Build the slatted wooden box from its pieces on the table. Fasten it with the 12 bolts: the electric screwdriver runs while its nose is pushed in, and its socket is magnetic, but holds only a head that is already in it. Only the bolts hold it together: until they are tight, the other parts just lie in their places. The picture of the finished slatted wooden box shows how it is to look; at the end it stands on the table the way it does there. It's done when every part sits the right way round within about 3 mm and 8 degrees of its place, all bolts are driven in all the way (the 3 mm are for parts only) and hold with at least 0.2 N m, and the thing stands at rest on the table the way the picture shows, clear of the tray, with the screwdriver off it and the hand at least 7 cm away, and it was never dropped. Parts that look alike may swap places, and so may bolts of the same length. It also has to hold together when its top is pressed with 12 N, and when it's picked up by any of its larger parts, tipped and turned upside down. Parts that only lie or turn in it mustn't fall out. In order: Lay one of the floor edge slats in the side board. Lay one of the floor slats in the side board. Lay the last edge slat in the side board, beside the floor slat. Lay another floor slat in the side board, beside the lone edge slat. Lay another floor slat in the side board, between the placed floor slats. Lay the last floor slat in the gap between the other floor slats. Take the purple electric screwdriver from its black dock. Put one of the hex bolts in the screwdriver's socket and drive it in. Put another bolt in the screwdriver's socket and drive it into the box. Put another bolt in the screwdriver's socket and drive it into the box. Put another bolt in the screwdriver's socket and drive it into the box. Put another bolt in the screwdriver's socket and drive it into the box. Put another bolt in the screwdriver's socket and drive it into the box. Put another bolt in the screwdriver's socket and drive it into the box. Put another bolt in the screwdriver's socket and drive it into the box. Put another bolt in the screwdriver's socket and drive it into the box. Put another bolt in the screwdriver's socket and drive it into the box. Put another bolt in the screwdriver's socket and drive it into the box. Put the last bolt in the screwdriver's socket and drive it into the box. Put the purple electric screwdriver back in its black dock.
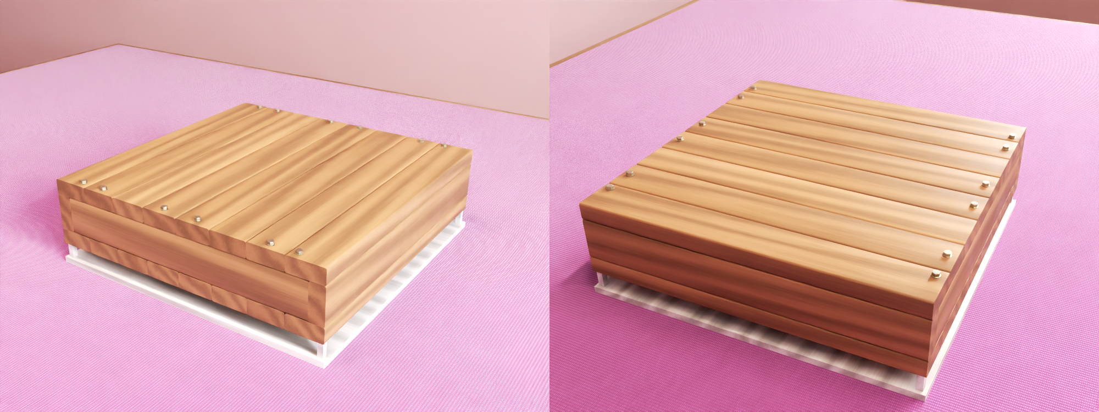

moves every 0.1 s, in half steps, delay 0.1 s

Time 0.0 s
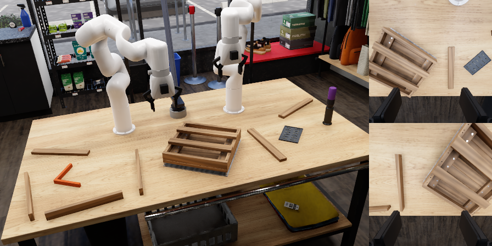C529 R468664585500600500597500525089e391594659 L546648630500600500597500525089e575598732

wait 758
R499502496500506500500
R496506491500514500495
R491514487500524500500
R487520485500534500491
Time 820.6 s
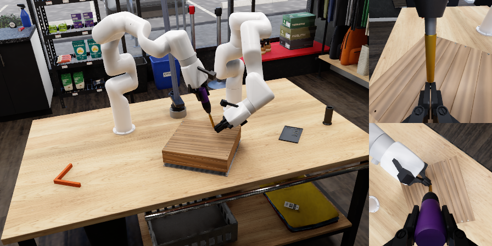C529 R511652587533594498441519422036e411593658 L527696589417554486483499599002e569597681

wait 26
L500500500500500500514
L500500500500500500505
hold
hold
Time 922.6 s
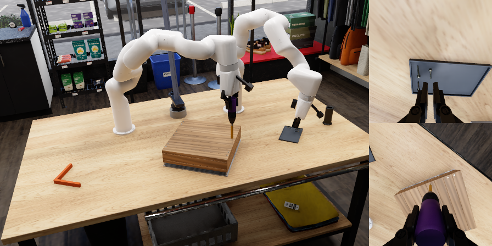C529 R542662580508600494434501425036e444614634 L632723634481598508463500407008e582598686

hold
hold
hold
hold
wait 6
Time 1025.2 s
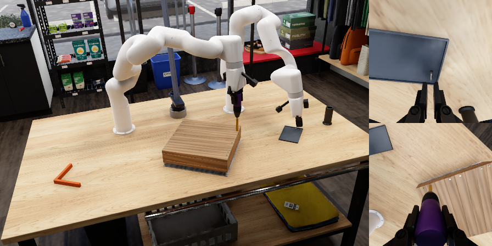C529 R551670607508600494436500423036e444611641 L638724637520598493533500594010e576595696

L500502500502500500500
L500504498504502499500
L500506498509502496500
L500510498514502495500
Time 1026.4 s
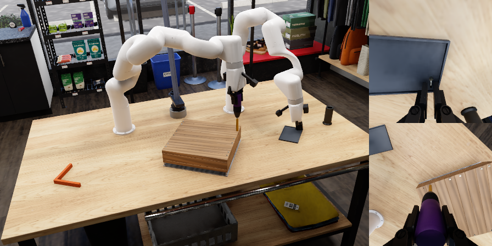C529 R551670607508600494437500423036e445611641 L638729637523597504536488593010e582597692

L497502495489500503500
L497502495484500506500
L499502498484500506500
L500502500489500503500
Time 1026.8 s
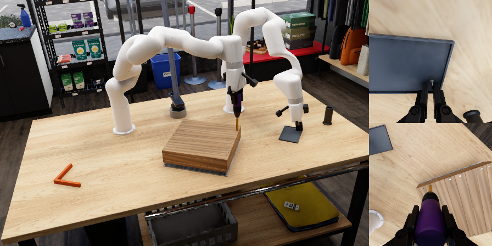C529 R551670607508600494437500423036e445611641 L638729636521598497536495593010e583597693

hold
L500500500
L500500500500500500497
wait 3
L500500500500500500503
hold
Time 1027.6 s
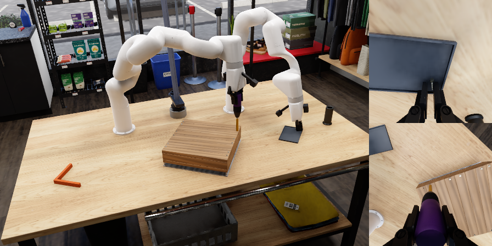C529 R551670607508600494437500423036e445611641 L638729636520598493536500593010e583597694

hold
L500502500
L500504500500500500497
L500496500
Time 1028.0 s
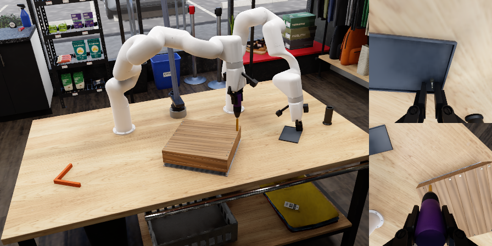C529 R551670607508600494436500423036e445611641 L638729636520598493536500593013e583597694

hold
L500496500
L500500500500500500497
hold
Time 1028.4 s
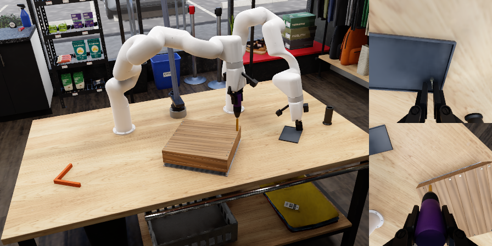C529 R551670607508600494436500423036e445611641 L638729636519598493536500593007e583597694

L500500500500500500506
L500506500
hold
L500504500
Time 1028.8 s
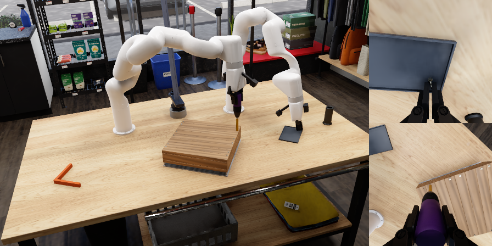C529 R551670607508600494436500423036e445611641 L638729636519598493536500593008e583597694

hold
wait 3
L500496500
L500488502
L501482504
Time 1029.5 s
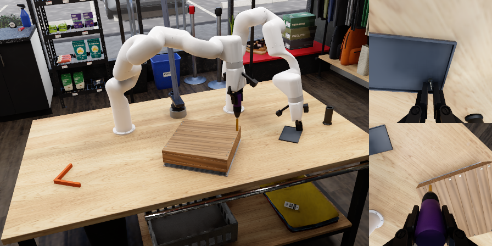C529 R551670607508600494436500423036e445611641 L638729636519598493536500593009e583597694

L502480507
L502480507
L503478505
L503486505
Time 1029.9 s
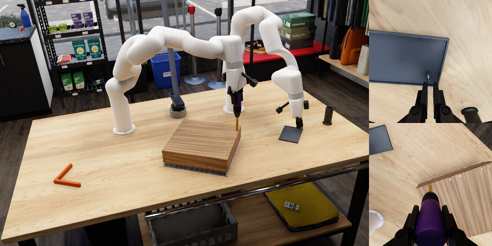C529 R551670607508600494436500423036e445611641 L638724637520598492536500593009e579595696

L501494502
hold
hold
hold
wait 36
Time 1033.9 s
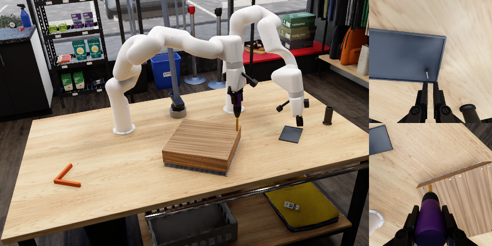C529 R551670607508600494436500423036e445611641 L639723637519598493536500593009e577595696

hold
hold
L500504498504496499500
L499508496509492498500
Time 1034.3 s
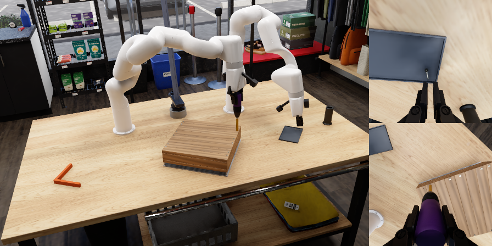C529 R551670607508600494436500423036e445611641 L639723637519598493536500593009e577595696

L498510493511490497500
L498510493511490497500
L498510493511490497500
L499512494509492496500
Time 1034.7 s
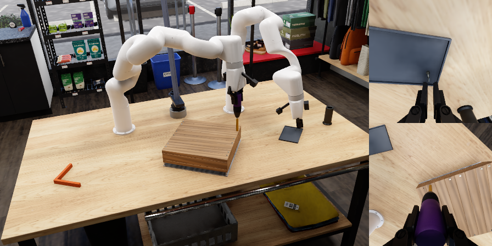C529 R551670607508600494436500423036e445611641 L638725636522598501530493595009e579596694

L499512496
L500514500
L499512498502500500500
L499512498500500500500
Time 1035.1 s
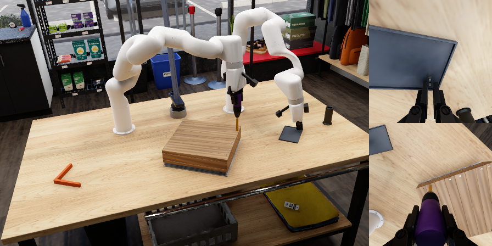C529 R551670607508600494436500423036e445611641 L638728636523597506526488596009e582597692

L500506498496500501500
R498520501 L501502502489500503500
L501502502482500506500
L500502502482500506500
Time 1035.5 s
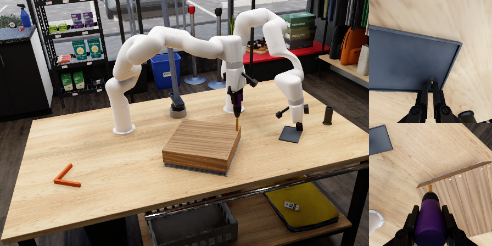C529 R551670607508600494436500423036e445611641 L638729635522597503526492596009e583597692

hold
hold
hold
R498518501
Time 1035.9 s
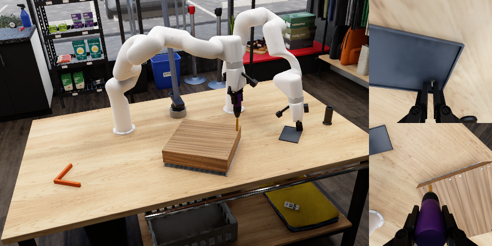C529 R551670607508600494436500423036e445611641 L638729635520598495526500597009e583597694

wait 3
R498520500
L500502500
hold
L500504502
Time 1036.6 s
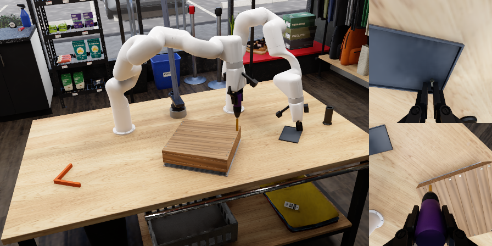C529 R552670607508600494436501423036e445611641 L638729635520598495526500597009e583597694

L500500500
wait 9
R498518501 L500500500500500500491
R498510501 L500500502
R498500501
R497484503
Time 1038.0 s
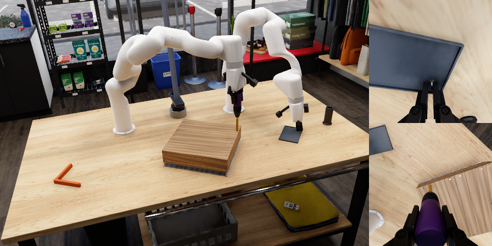C529 R552669607508600494436500423036e445611641 L638729636520598495526500597005e583597694

R499472504
R499460504
R501460502
R500482500
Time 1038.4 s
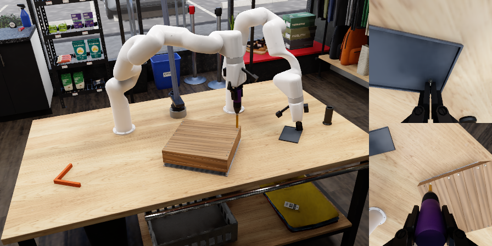C529 R551663608507600495437500423036e445611641 L638729636520598495526500597002e583597694

hold
hold
hold
R500496500
hold
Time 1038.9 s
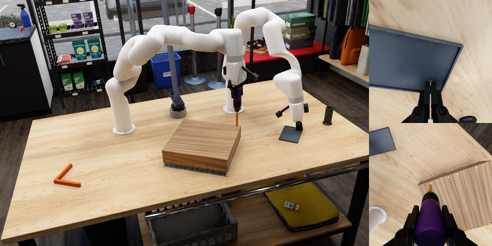C529 R551662608507600495437500423036e446612641 L638729636520598495526500597002e583597694

hold
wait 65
R494496499 L500496500
R482494491500500498500 L498484500
R465488481501500494500 L493472496500498502500
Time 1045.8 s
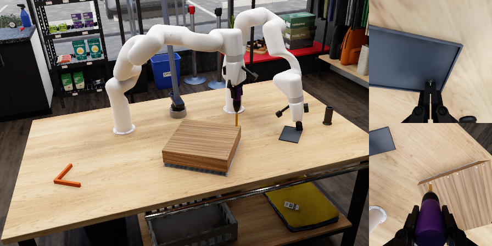C529 R551662607507600495437500423036e446611641 L638729636520598495526500597002e583597694

R446484468502498490500 L484460490499498506500
R431480462501498486500 L464458479499496514500
R418476457502498484500 L439464462497494522500
R414474456504496484500 L417476453497490528500
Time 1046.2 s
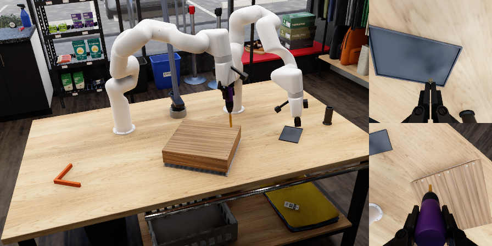C529 R539659600515599495437506422036e433603643 L633721632513599494524503597002e575595696

R411474451504496484500 L404480447498490533500
R414476448502498484500 L406478446498490533500
R421480454502498484500 L408478448498490534500
R431484460503498488500 L409476451498490534500
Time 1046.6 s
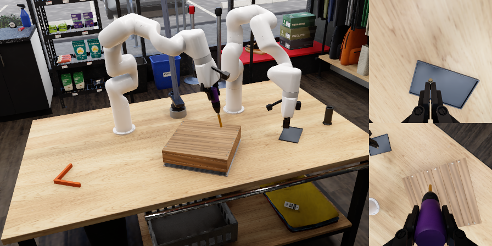C529 R521654591527596498441514421036e418596651 L614716622491599493515509598002e570594695

R451486473502500492500 L410478455498490533500
R466490486501500494500 L404480456500490533500
R483492492 L402478462500492533500
R495498497500500500500 L401478467500492533500
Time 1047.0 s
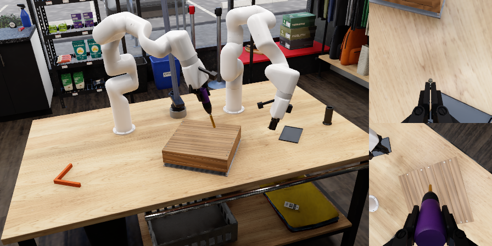C529 R512652586532595499442519421036e412594657 L594712613470595491506512599002e569594694

L399480469500490533500
L401482467502490533500
L404478464504490536500
L406476462504492534500
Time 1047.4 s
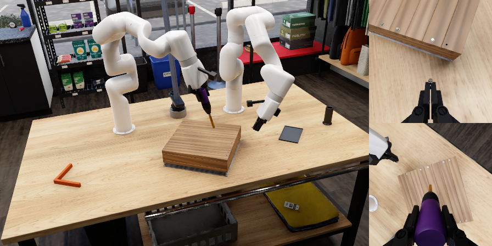C529 R512652585532595499442519421036e412594657 L573707606449586489497511599002e569594693

L406476462504492534500
L411478461502492533500
L409478459504492536500e537514474
L410480457504492534500
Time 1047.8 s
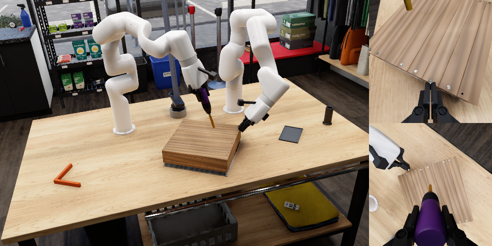C529 R512652585532595499442519421036e412594657 L554702598431571487489507599002e573595689

L414482458505494530500
L420486464504494526500
L430494475502496519500
L446500485500496510500
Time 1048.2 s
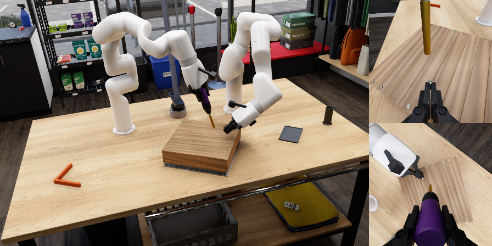C529 R512652585532595499442519421036e412594657 L536699590418556487484500599002e580599682

L457506491
L470506495
L486504499500500500500
hold
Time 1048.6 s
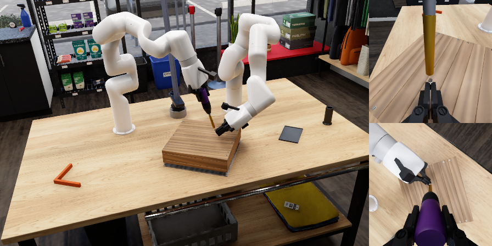C529 R512652585532595499442519421036e412594657 L528700588417554486483500599002e581600679

hold
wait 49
L500496498
L499492496
L499488496
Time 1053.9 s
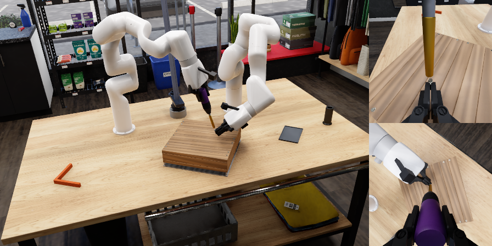C529 R512652585532595499442519421036e412594657 L528699588417554486483500599002e581600679

L498490500
L498492500
L498494500
hold
